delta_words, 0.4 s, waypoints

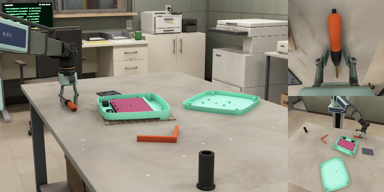R -333 453 1776, 0 100 0, -92 0 -40, 45. Base. Camera 473, 0 23 97, 100 1 0

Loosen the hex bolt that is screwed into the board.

R right 19 up 43 near 14 tipaway 1 cw 8 B500500500
